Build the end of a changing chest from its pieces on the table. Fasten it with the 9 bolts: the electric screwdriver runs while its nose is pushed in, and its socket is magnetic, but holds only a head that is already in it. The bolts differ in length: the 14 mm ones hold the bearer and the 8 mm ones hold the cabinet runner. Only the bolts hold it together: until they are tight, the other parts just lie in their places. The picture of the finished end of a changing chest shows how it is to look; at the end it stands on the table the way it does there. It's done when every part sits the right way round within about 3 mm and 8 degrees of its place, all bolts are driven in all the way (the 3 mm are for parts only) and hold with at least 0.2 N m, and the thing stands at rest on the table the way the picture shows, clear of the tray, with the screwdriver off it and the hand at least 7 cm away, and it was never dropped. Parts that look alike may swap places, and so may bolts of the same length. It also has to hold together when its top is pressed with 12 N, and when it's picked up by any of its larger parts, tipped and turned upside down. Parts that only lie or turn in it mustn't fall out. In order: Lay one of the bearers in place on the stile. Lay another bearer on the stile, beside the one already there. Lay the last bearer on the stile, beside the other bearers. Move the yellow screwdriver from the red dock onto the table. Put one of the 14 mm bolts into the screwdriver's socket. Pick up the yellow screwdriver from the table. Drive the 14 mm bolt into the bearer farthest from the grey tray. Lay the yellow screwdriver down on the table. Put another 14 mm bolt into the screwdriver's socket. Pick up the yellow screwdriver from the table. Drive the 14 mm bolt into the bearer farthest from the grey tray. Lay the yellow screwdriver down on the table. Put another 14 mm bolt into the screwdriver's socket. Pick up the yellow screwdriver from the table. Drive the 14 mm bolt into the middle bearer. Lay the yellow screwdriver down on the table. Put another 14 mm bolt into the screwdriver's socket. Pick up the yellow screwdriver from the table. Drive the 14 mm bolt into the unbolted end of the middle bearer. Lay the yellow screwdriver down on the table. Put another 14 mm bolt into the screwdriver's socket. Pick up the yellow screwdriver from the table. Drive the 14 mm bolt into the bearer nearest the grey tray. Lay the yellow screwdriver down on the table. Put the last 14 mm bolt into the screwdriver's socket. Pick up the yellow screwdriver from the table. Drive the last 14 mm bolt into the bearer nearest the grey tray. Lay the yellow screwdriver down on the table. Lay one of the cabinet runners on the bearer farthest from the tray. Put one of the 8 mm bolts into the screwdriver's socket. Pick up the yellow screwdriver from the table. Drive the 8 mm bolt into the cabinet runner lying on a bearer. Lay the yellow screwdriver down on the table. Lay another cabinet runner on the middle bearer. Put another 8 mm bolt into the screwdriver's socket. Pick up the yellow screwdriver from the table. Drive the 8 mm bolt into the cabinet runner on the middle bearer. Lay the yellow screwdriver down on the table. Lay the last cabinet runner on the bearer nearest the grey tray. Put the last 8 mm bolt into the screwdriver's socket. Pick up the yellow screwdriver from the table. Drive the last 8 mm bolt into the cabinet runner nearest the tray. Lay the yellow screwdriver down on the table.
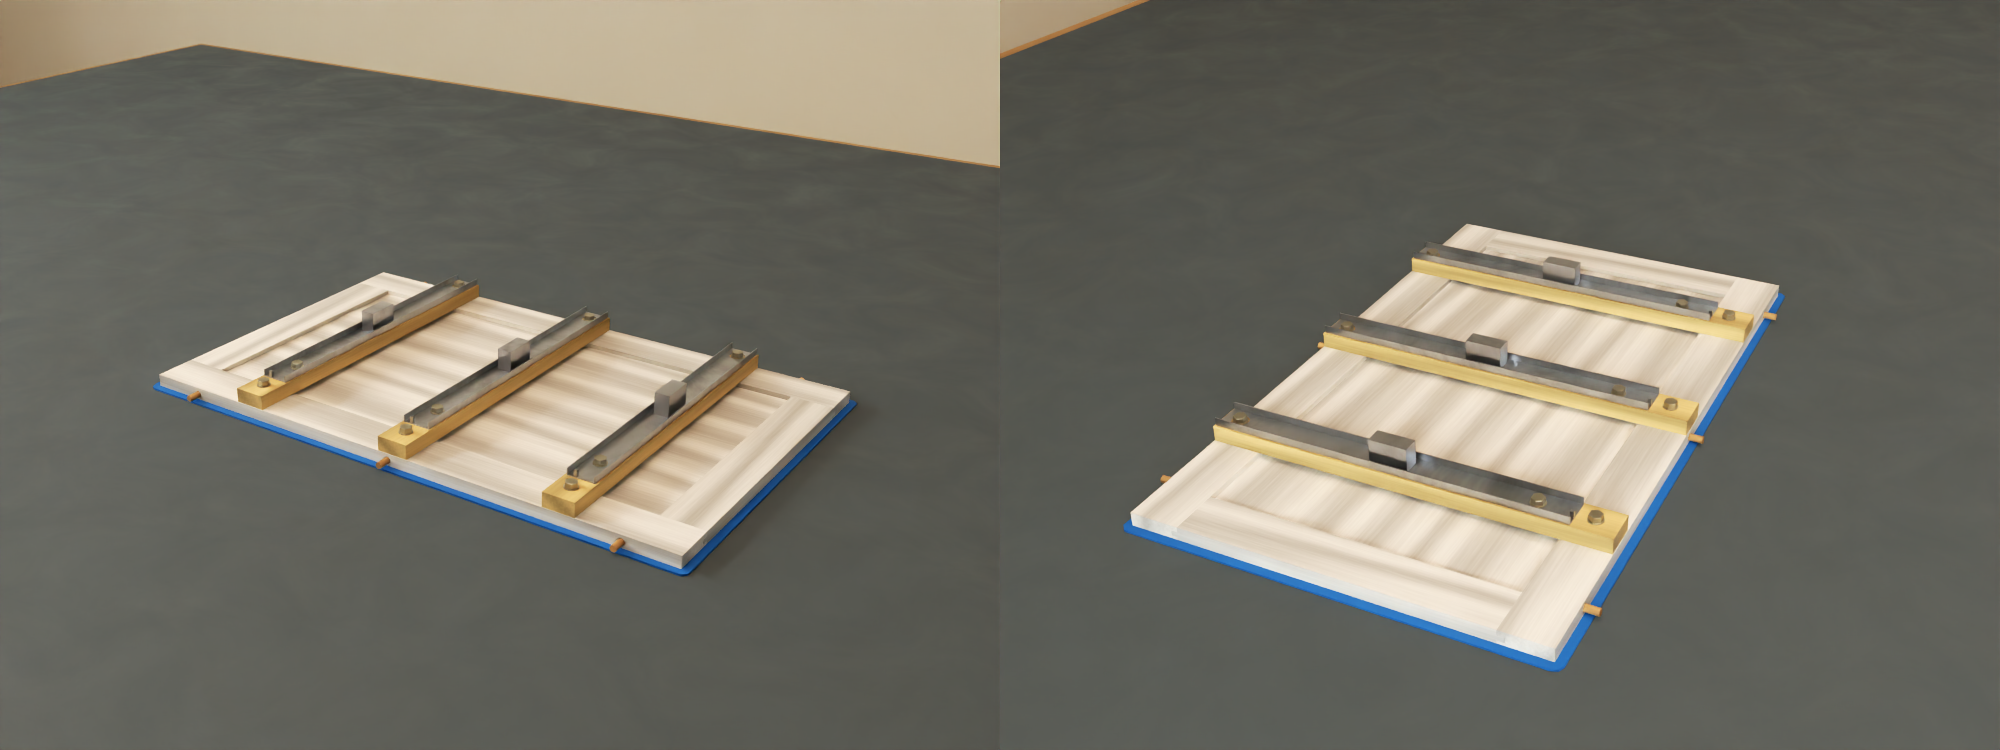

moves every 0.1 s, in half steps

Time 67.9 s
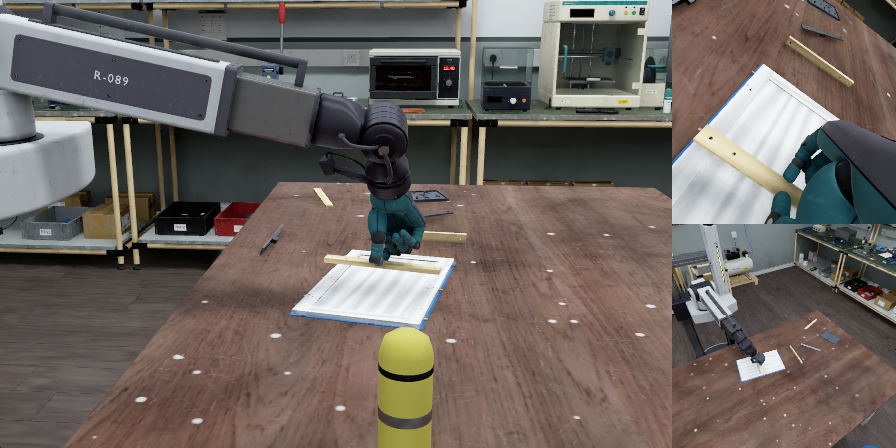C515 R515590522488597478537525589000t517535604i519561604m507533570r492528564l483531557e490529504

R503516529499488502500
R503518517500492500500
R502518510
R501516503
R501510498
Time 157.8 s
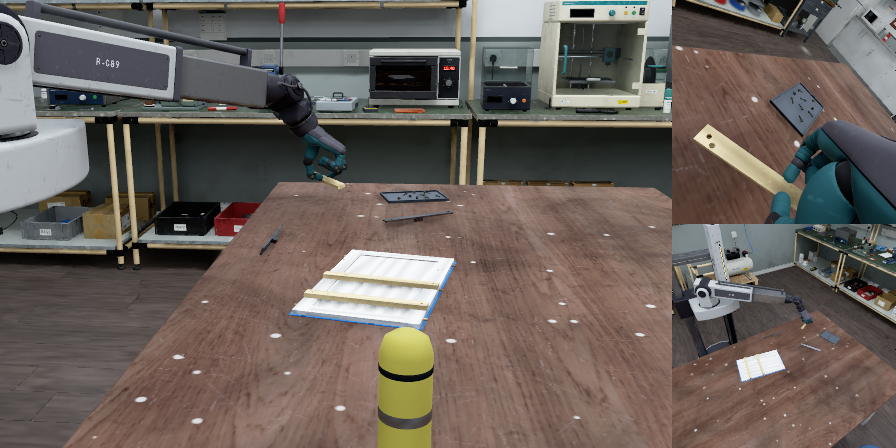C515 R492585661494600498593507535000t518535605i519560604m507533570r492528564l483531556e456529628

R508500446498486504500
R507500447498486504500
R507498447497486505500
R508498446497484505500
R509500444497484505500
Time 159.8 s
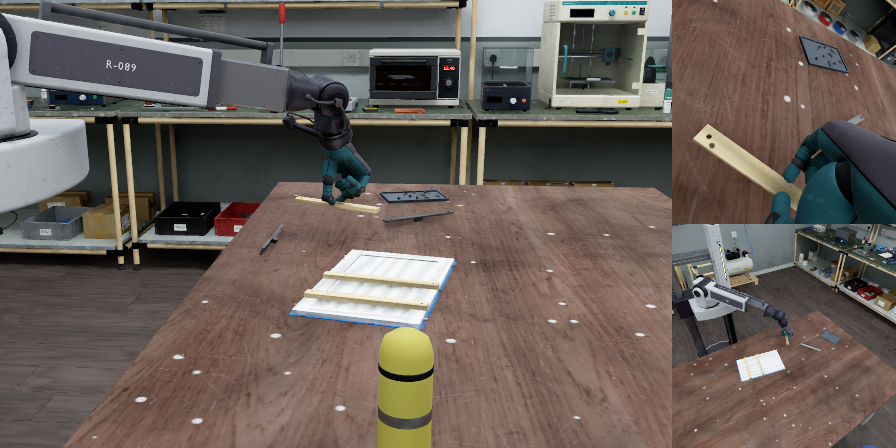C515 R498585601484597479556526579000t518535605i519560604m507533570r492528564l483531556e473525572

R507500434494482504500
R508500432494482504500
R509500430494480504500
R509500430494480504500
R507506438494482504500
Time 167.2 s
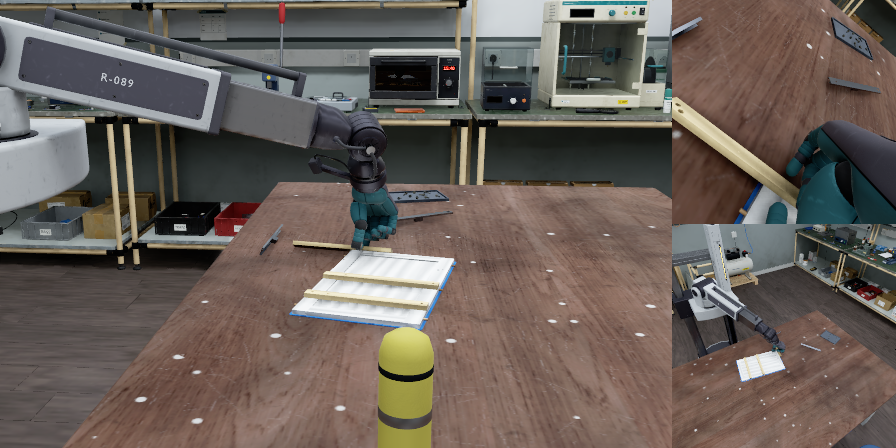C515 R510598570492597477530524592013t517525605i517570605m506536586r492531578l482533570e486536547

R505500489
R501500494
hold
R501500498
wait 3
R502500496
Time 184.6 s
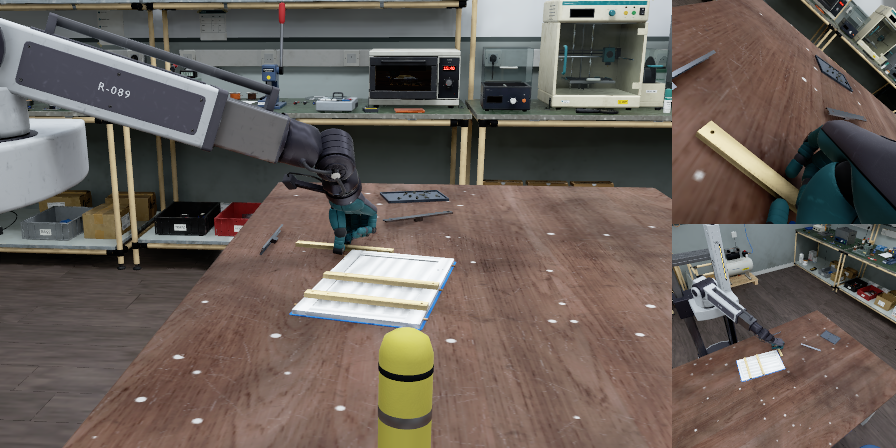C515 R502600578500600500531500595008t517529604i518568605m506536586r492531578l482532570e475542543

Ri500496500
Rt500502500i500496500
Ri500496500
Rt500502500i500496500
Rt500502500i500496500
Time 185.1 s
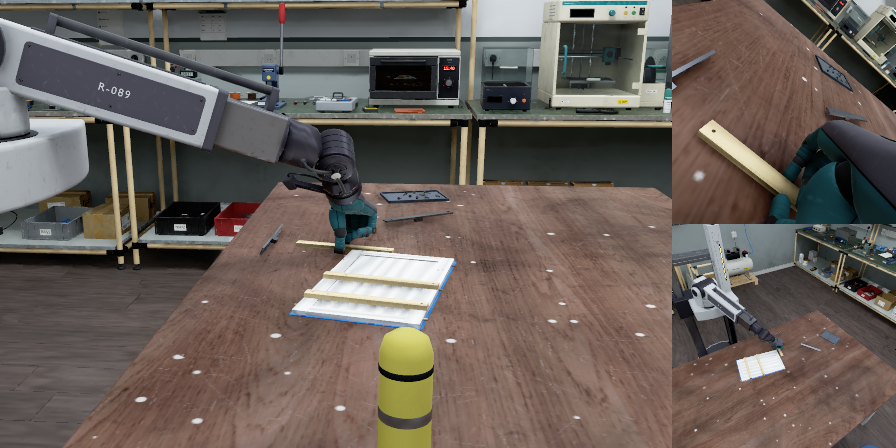C515 R502600578500600499531501595002t517533604i518563604m506536586r492531578l482532570e475542543

R502504496t500499500i500500501
R502506496t500501498i500498499m500499499r500500498l500500499
Rt501504497i501496498m500498496r500499496l501499496
Rt501506497i501495498
Ri501494498m500498496r500499496l502499496
R499506497t500505498m500498496r500499496l502499496
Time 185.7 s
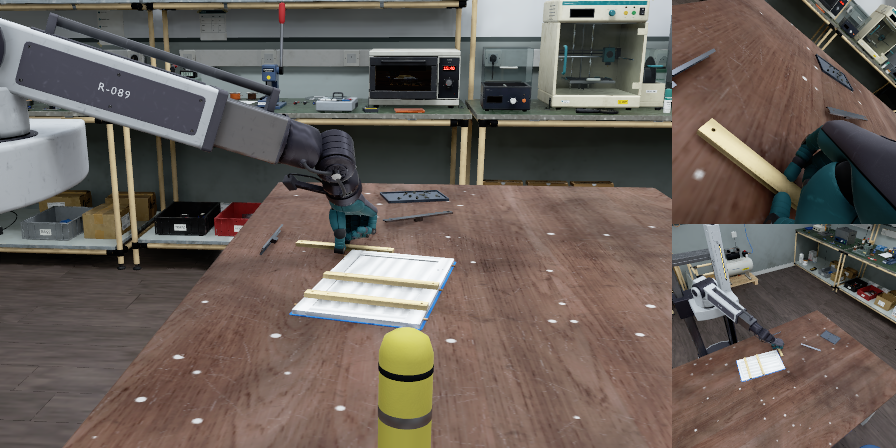C515 R502601578500600499531501595000t518534603i519561603m507534582r492530574l483531566e475542543

Rm500498496r500499496
Rt500505498m500499496r500499496l501499496
Rm500499496r500499496l501499496
Rm500499496r500499496
Rm500499496r500499496l500500497
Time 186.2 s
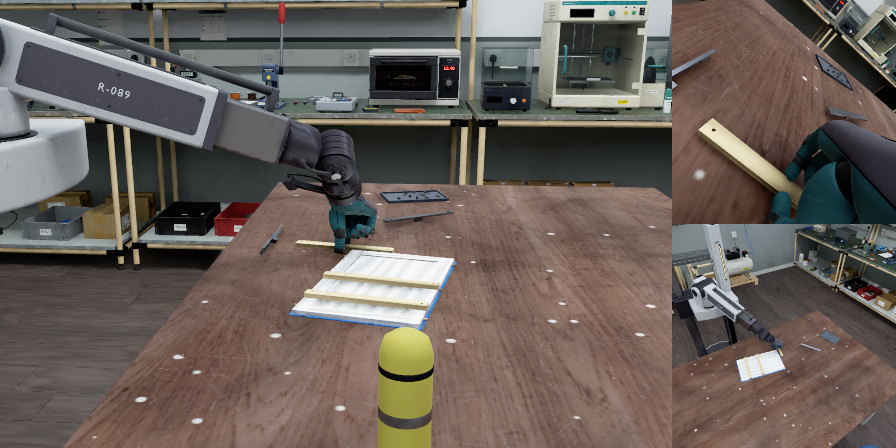C515 R502601578500600499531501595000t518534603i519561603m507532576r492529569l484530559e475542543

R501508498m500499496r500499496
Rm500500496r500499496
Rr500500496l500501499
Rm500501498l500501499
Rm500501498
Rr500501498
hold
R501504498
R501498498
R501492498
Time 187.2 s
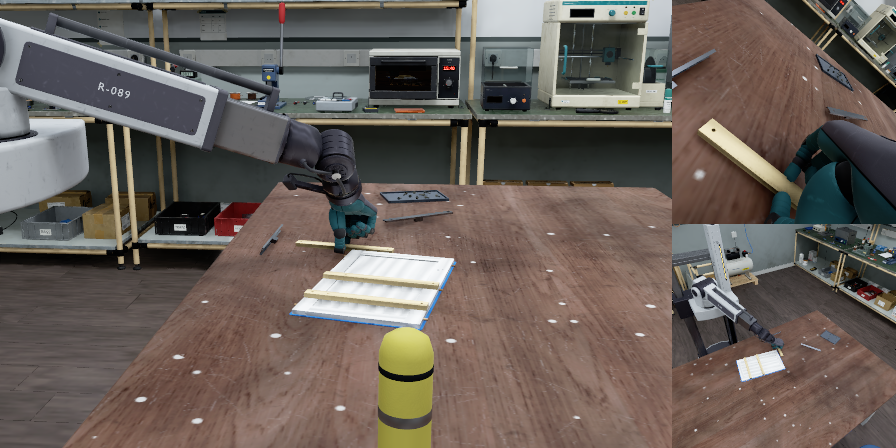C515 R502601578500600499531501595000t518534604i519561603m507533570r492529564l483531557e475542543

R501486498
R502482496t500505497
R501482498t500507496i501494498
R501484498
R501490498502500501500
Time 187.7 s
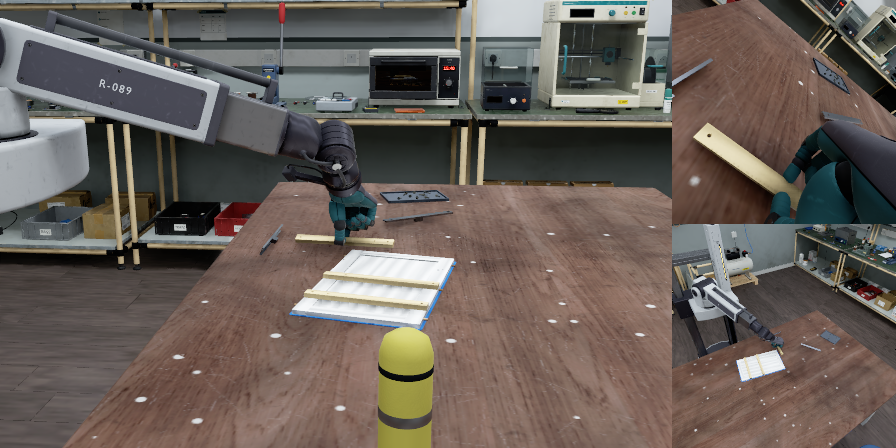C515 R502596577500600499531501595000t518534604i519560604m507533570r492529564l483531557e474538543

hold
hold
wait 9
R501500498i501495498
hold
hold
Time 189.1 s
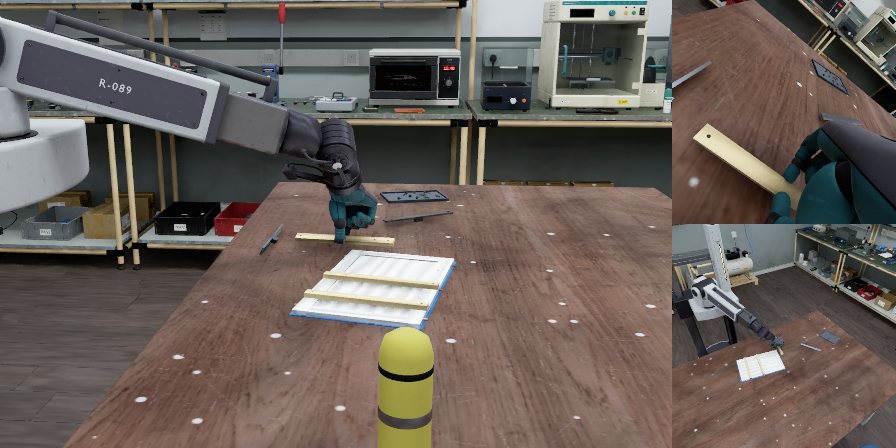C515 R502596577500600500531500595000t518535604i519560604m507533570r492529564l483531557e474538542

hold
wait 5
Rt501507495
R501496498
R501490498
R502484496500502500500
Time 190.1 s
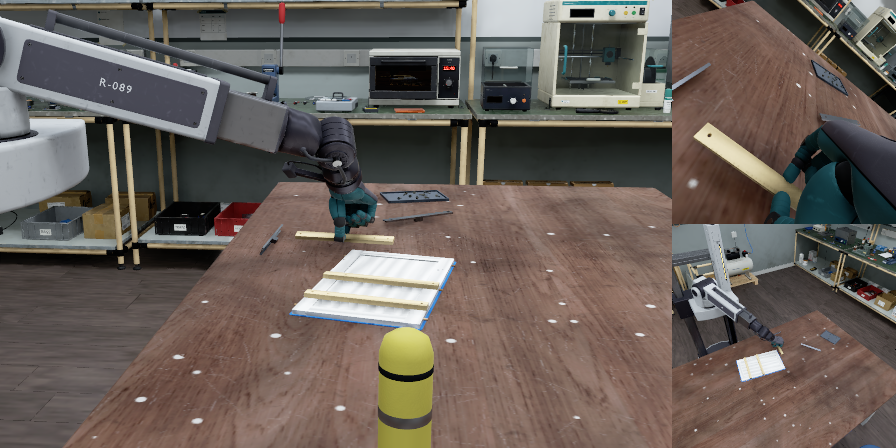C515 R502595577500600500531500595000t518535604i519560604m507533570r492529564l483531557e474537542

R502480496500504500500
R503478495500510500500
R505480496499516502500
R506486492497522501500
R507492490497526501500
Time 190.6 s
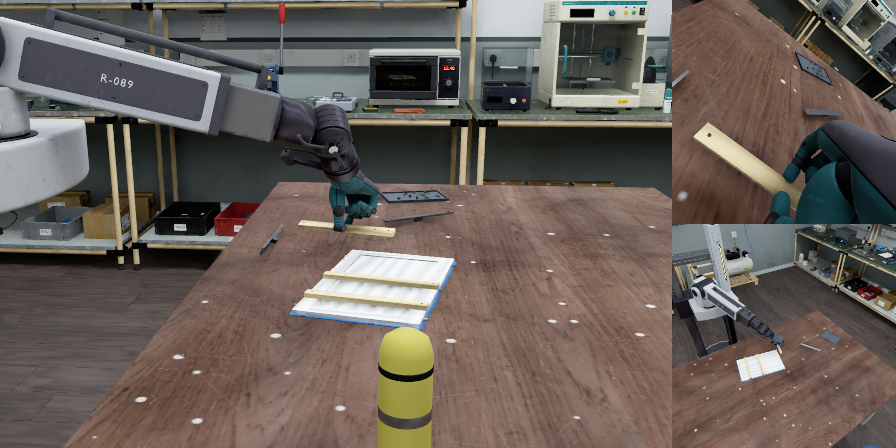C515 R503590576499600499542502591000t518535604i519560604m507533570r492529564l483531557e472533542

R508496488499528502500
R508498488499530502500
R508500488498532499500
R508500488498530499500
R507500490497528501500
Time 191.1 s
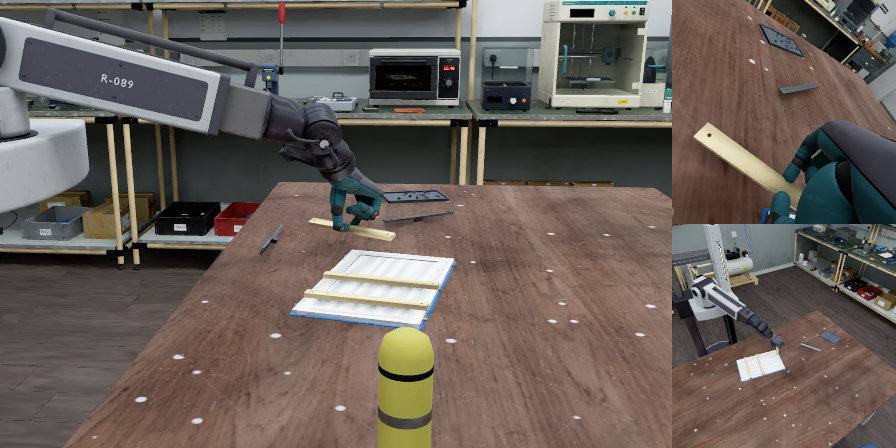C515 R505590573497600498567503574000t518535604i519560604m507533570r492529564l483531557e468532543

R507500490499528502500
R507498490499528502500
R505500489499528502500
R507500490497526501500
R507500490497524501500
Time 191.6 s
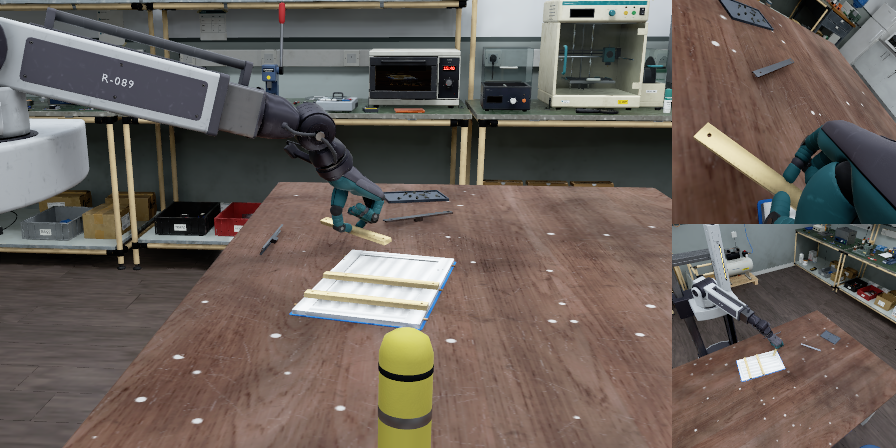C515 R506590571495600498584506555000t518535604i519560604m507533570r492529564l483531557e465532545

R507498490499524502500
R507498490499526502500
R506500492499526502500
R506500492499526502500
R507500490499526502500
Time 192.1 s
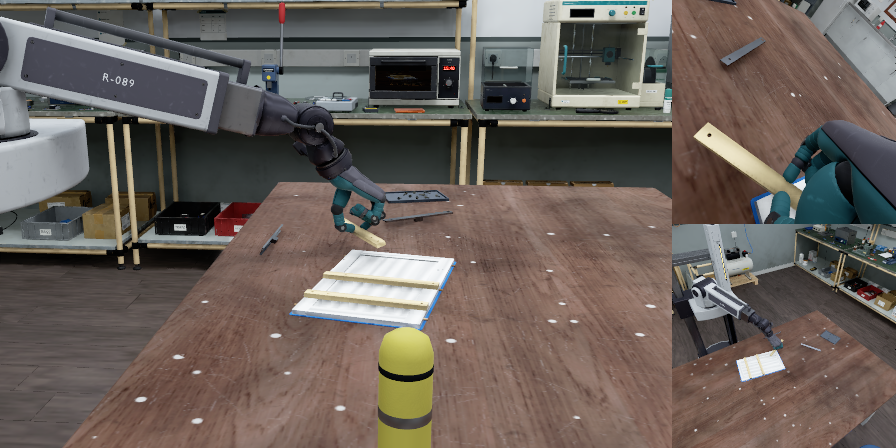C515 R507590570493600498593507536000t518535604i519560604m507533570r492529564l483531557e464531547

R508500488499526502500
R508500488499526502500
R507500490499528502500
R507500490499530502500
R507500490499530502500
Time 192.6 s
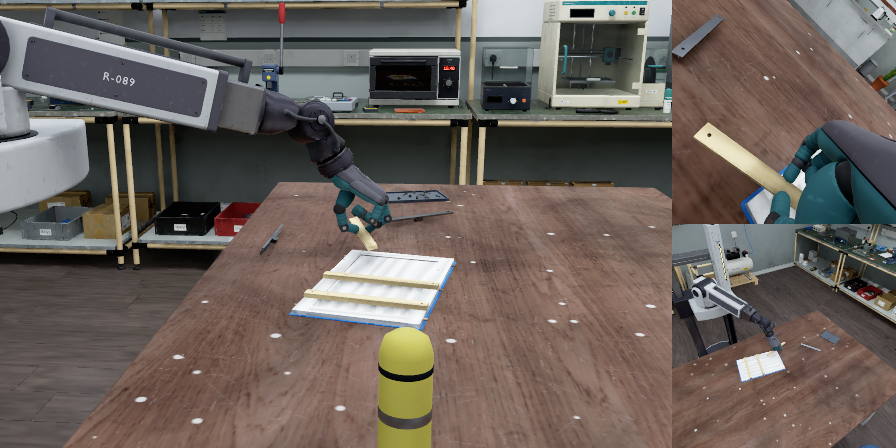C515 R509590567491600501599509508000t518535604i519560604m507533570r492529564l483531557e465531550

R508500488499530502500
R508500488501530503500
R508500488501530503500
R508500488499530502500
R508500488499530502500
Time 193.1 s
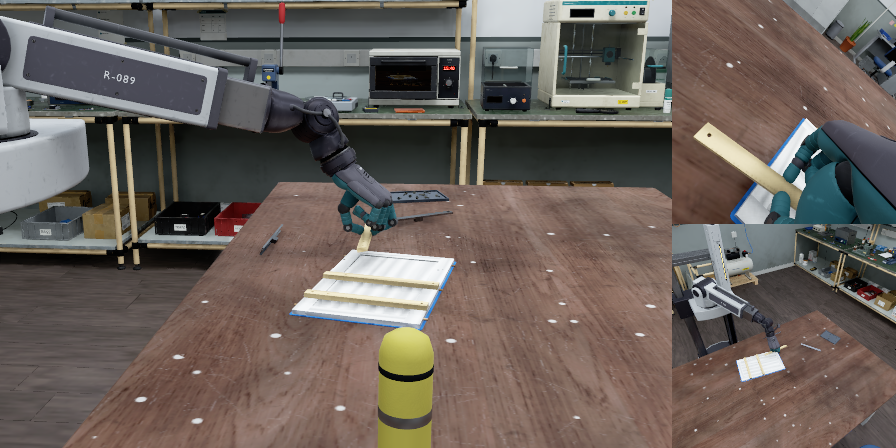C515 R511590564490599504597511480000t518535604i519560604m507533570r492529564l483531557e467531553

R508500488501532503500
R508500488501532503500
R508500488501532503500
R508500488501532503500
R509500487501532503500
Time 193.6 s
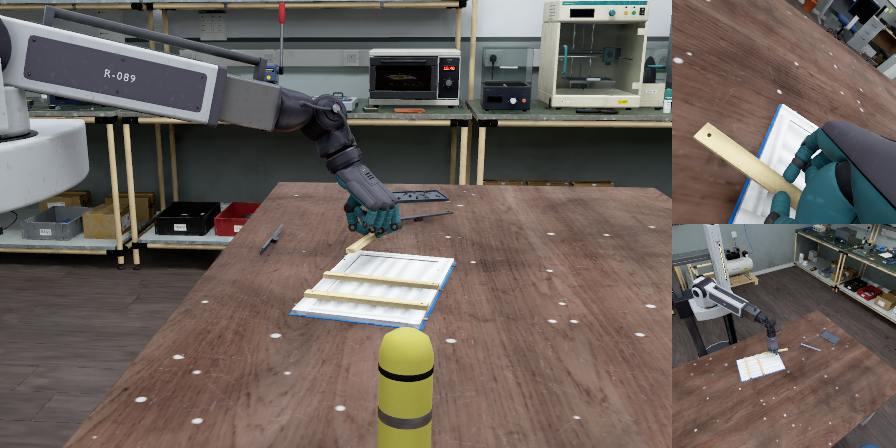C515 R513590562489599508588513454000t518535604i519560604m507533570r492529564l483531557e470531557

R509500487501530503500
R508500488501530503500
R506500488501532503500
R506500488501532503500
R508500488501532503500
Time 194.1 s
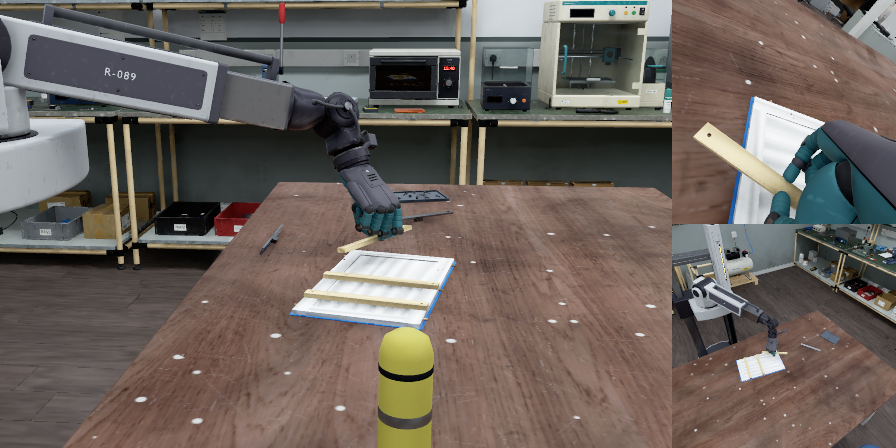C515 R515590559490599513569516429000t518535604i519560604m507533570r492529564l483531557e475530559

R508500488502532501500
R509500487502532501500
R507500486502532501500
R506500488504532502500
R506500488504530502500
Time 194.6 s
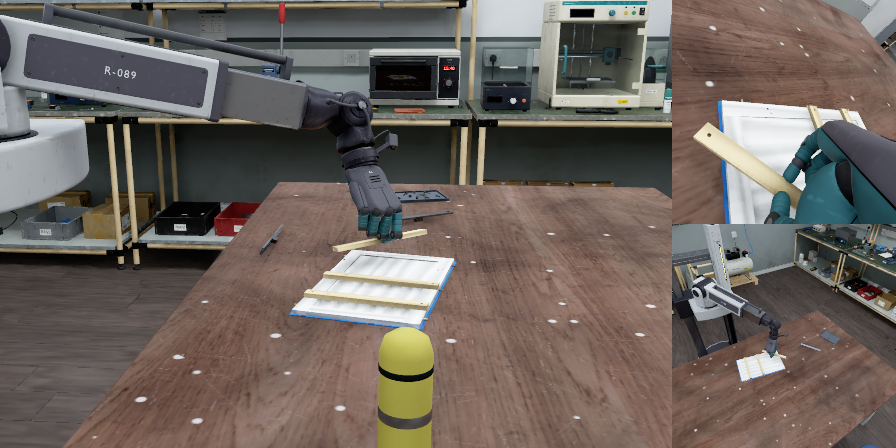C515 R516590557494598517547518414000t518535604i519560604m507533570r492529564l483531557e481530560

R508500488501530503500
R508500488501532503500
R508500488502532501500
R506500488502532501500
R506498488502532501500
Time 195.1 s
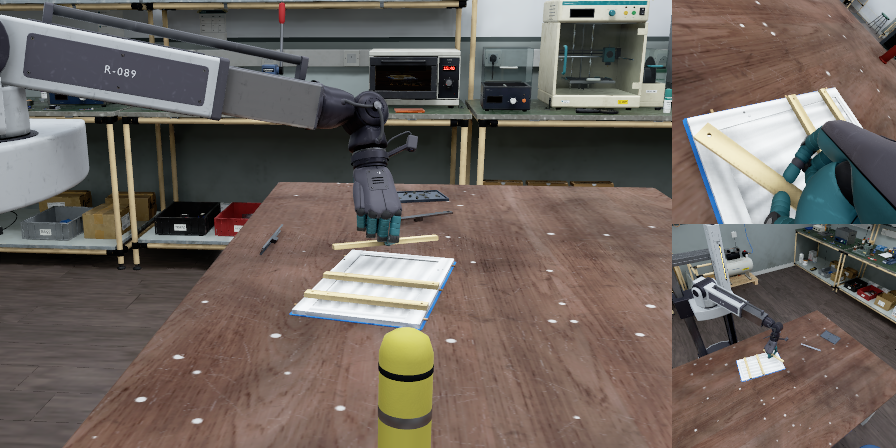C515 R518590554499598520517520404000t518535604i519560604m507533570r492529564l483531557e488530560

R508498488504532500500
R507500490504532500500
R505500489502532501500
R506500488502532501500
R506500488503530499500
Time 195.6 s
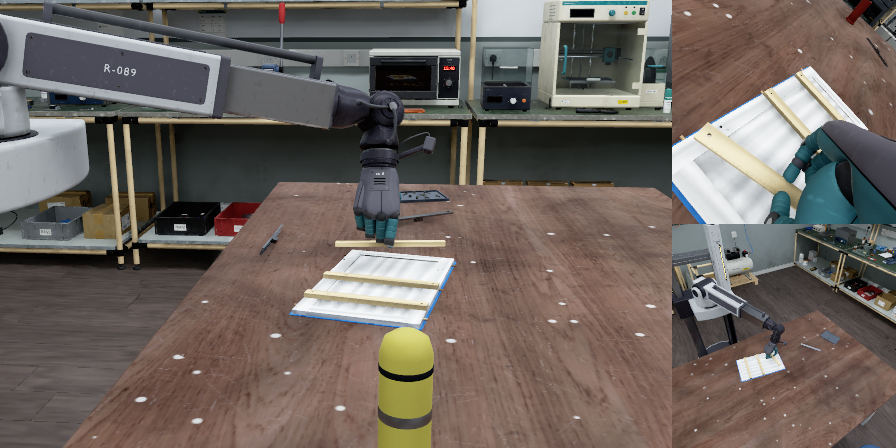C515 R520590551506597523487523404000t518535604i519560604m507533570r492529564l483531557e494530558

R505502489503528499500i500495499
R505504489502526501500
R506510492502522501500
R505514494502516501500i501495498
R503518495500510500500
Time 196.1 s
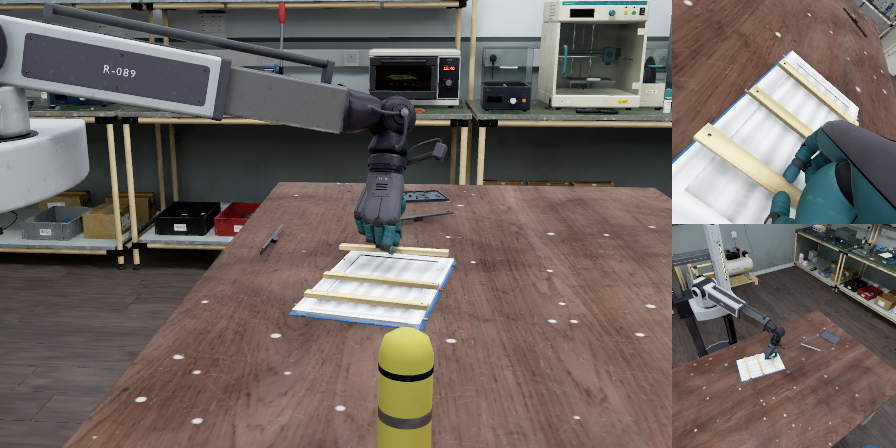C515 R521592549510597522469524408000t518535604i518561605m507533570r492529564l483531557e499532556

R502518496500506500500
R502514496
R502510496
hold
hold
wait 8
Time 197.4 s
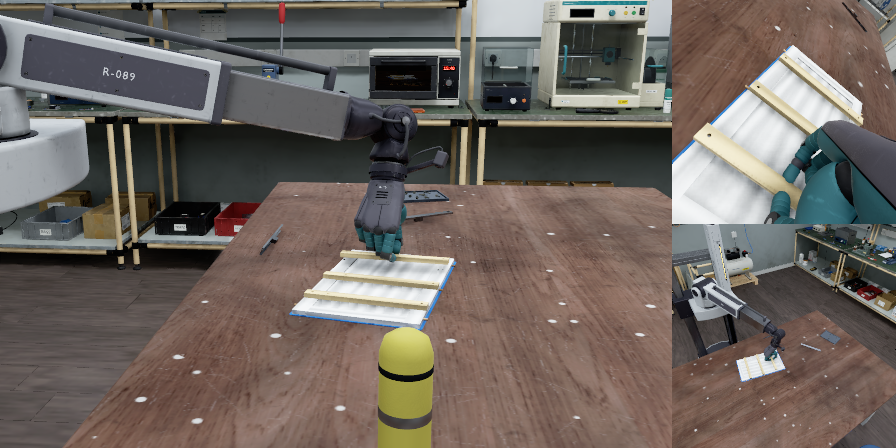C515 R522595549511597522467524409000t518535604i519561605m507533570r492529564l483531557e499534556

Ri501494497
hold
hold
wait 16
R500502500
R500506500502500501500
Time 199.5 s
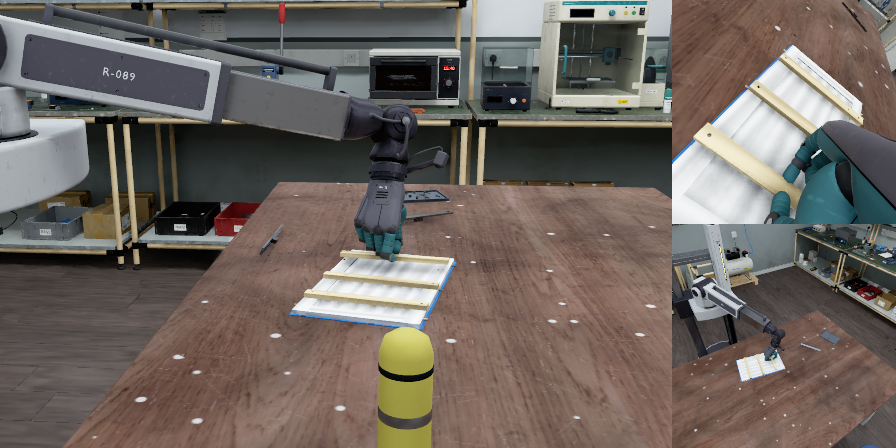C515 R522595549511597522467524409000t518535604i519560604m507533570r492529564l483531557e499535556

R499508497
R499506497
R501506498
hold
hold
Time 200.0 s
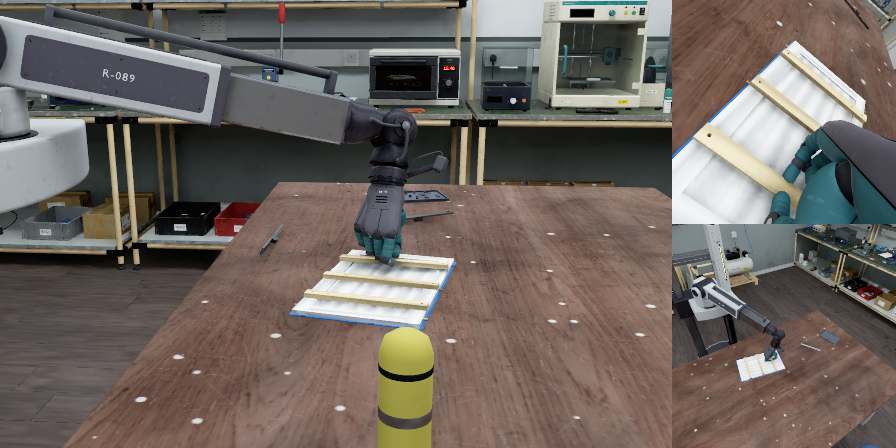C515 R521597549510597523467525409000t518535604i519560604m507533570r492529564l483531557e499536556

hold
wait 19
R501502498
hold
R499502497
hold
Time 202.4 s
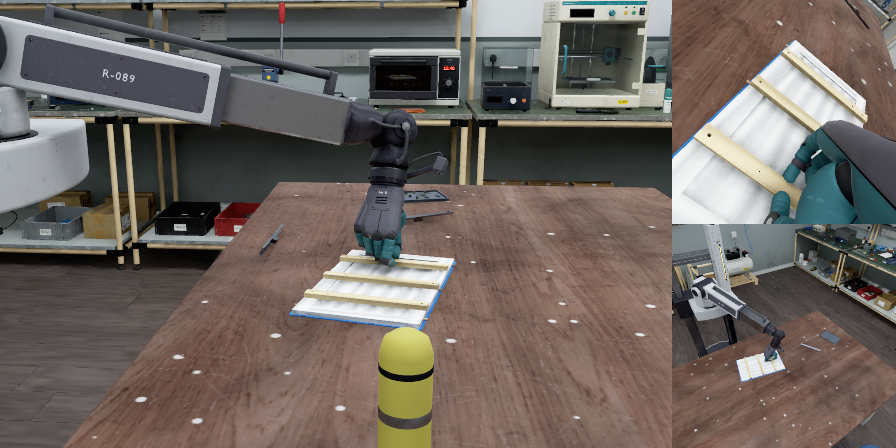C515 R521598549510597523467525409000t518535604i519560604m507533570r492529564l483531557e499536555

hold
R501500498t500507495
R502500501
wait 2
R499500497t500506497i501495498
Rt500502498i500498499
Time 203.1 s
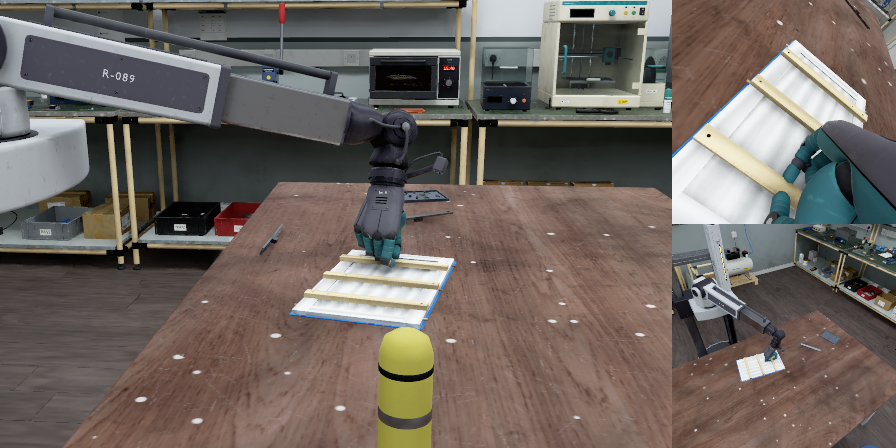C515 R521598549510597523467525409000t518535605i519560604m507533570r492529564l483531557e499536556

Rt500499500i500501500r500500499
Rr500499500
Rt500499500r499500500
Rt500499500i500501501r500501500
Rt500497500i499503501r500501500
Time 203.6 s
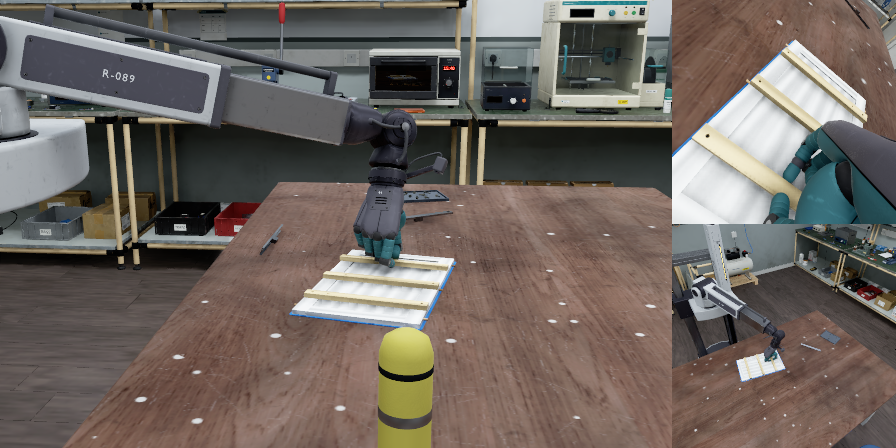C515 R521598549510597523467525409000t518533604i519562605m507533570r492529565l483531557e499536556

Rt500496500i499505501
Rm500500503r500500502l500500502
Ri500502500m500501508r500499505l500500506
Rm500502509r499499506l500499507
Rm500502508r499501508l499501508
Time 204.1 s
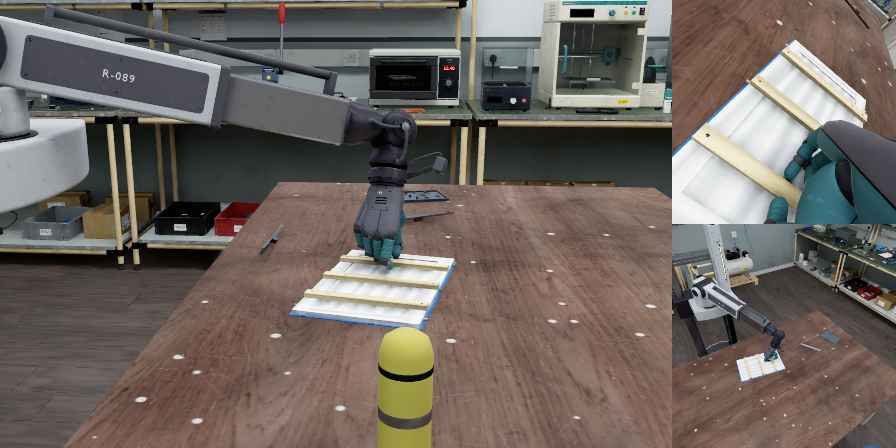C515 R521598549510597523467525409006t518529605i518566605m507534578r492528570l483530563e499536556

Rm500502507r499502505
Rm500501503r500502505l500501505
Rm500501503r500501503l500500504
Rm499501503r500501503l500501502
Rl500501502
Rl500501502
R501498498m500501502
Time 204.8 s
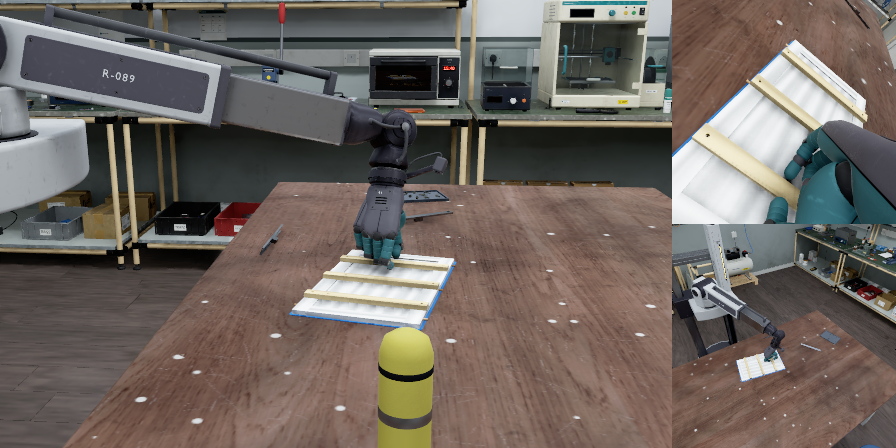C515 R521598549510597523467525409007t518529605i518566605m506536585r492531578l482532570e499536556

R501492498t499498500i499502500
R501482498
R493476501498498499500m500500501
R482474504497498496500
R466476510496500494500
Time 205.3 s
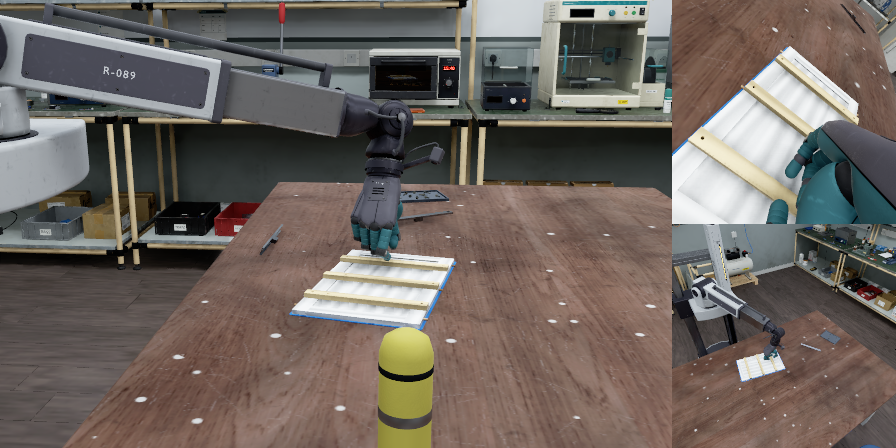C515 R520594549511597522468524408010t517528605i517568606m506537587r492531578l482532570e497532556

R450478515495500493500
R439480518493500492500
R436484519493500492500
R445488515495500493500
R461492510496500495500
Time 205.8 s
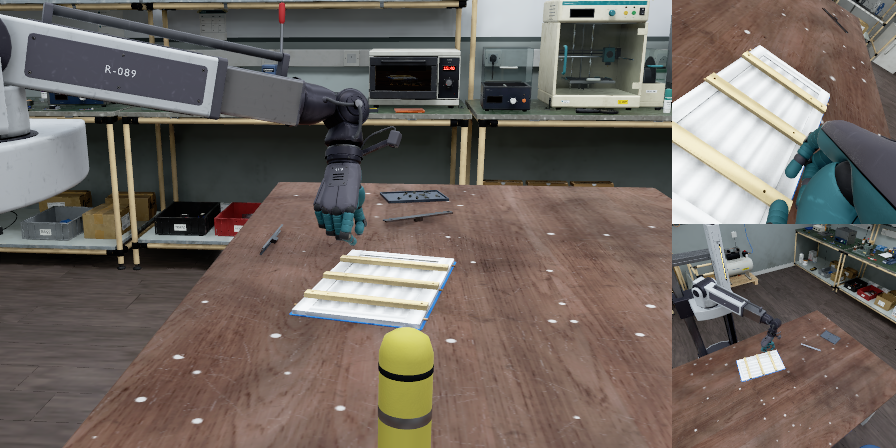C515 R506588554518597517470522407010t517528605i517568606m506537587r492531578l482532570e478529562

R479496505
hold
R500500500500500500500
hold
hold
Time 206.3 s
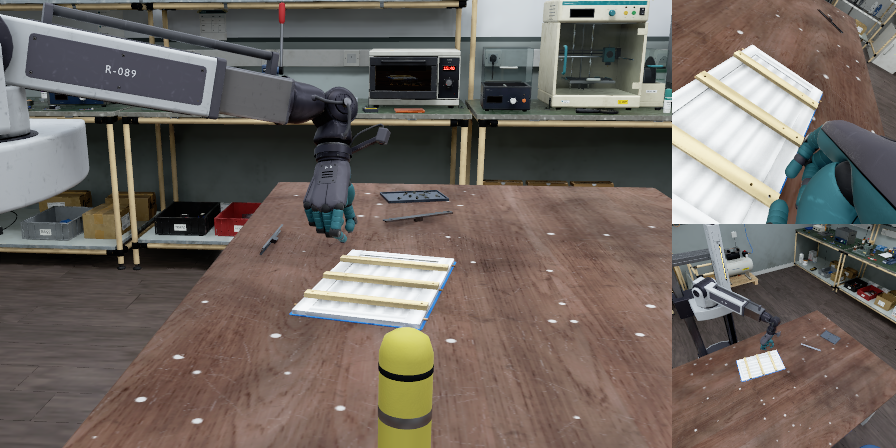C515 R502588555520597515470521407010t517528605i517568606m506537587r492531578l482532570e475529563

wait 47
Rt500499501i500502502m500500501
Rt501492508i499510510m499505510r499501506l500500502
Rt501480515i500523514m498522527r497513528l499504514
Rt501471516i503530511m498550534r494542543l494526532
Rt499472510i501524504m499561525r495565535l490556530
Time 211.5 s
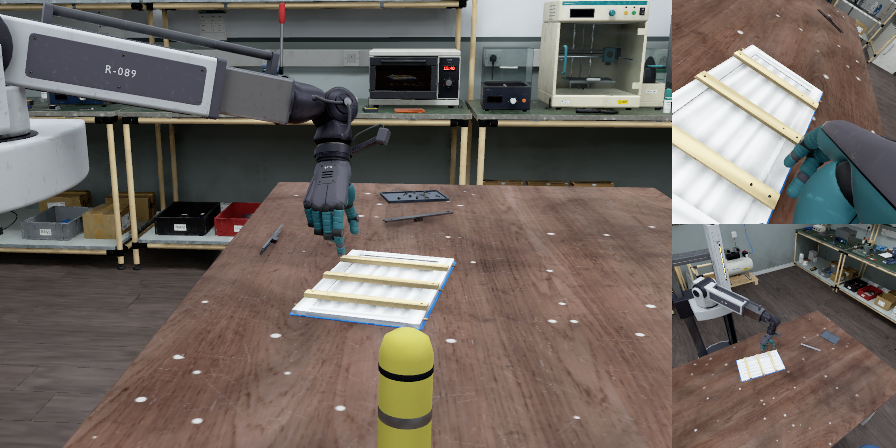C515 R502588555520597515470521407061t519505621i518594620m504568619r487554614l478544594e475529563

Rt497481503i504511500m500548510r496556517l491563514
Rt497490500i503506499r501534501l494542500
Rm500509499r502516497l499519494
Rr502509497l500507497
Rl501505497
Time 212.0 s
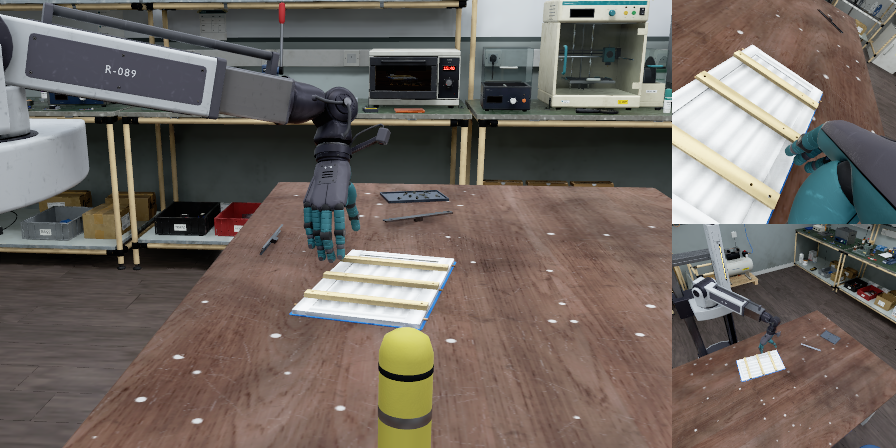C515 R502588555520597515470521407093t515490622i522604619m504605623r487604620l471600600e475529563

hold
hold
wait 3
R502496496
R502488496
R501476498
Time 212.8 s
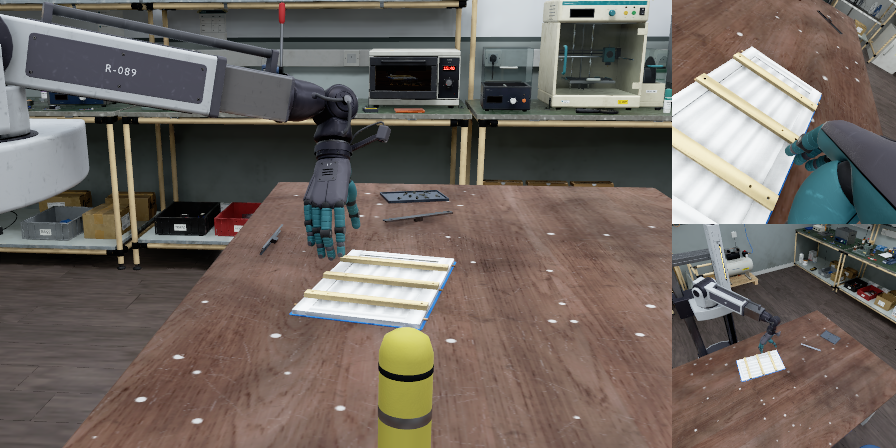C515 R502586555520597515470521407093t515490622i522604619m504605623r487606619l472602598e475528563

R501462498
R501452498
R503448499
R501450494502502501500t500504500i500497501m500496500r500495500l500498501
R502458483506504501500t500507500i500493502m500492500r500492500l500495503
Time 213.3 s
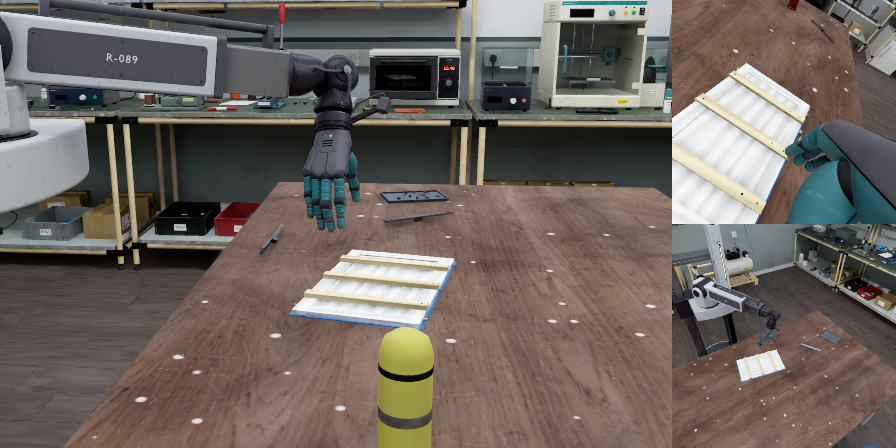C515 R502574555520597515469521407093t515491622i522604619m504604623r488605619l472601599e475517562

R500470464513506502500t500510500i499491503m500489500r500489500l500493504
R500482446521510504500t500511500i499491502m500489500r500489500l500494503
R500492430527514505500t500505500i500493502m500494500r500495500
R499496423532516503500t500505500i500498501m500496501r500496500l500497501
R497498422532518503500i500497501m500498500
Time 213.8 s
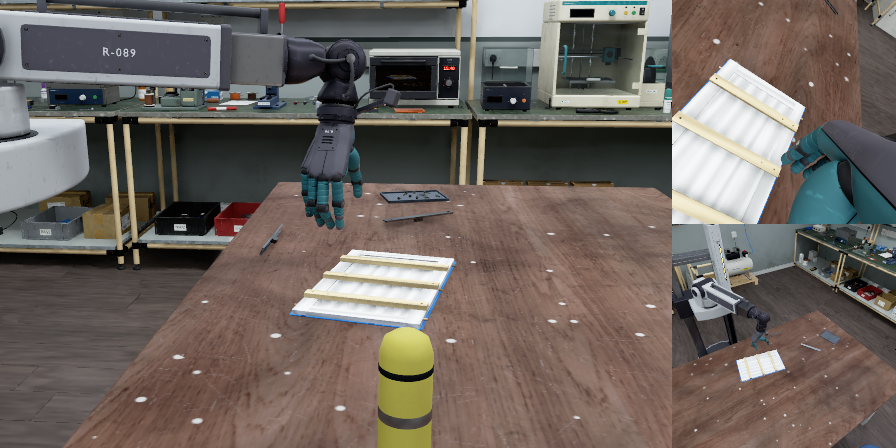C515 R501569539520591535458541419074t515503622i521592622m504591623r488592619l472593603e476511541

R496498424530518502500i500496501l500497501
R497498427529518501500t500508500i500492501m500497500
R497498427530518499500t500516499i500490501m500495500
R498498425530520499500t500499500i500502500m500501500
R497500427530520499500m500502500
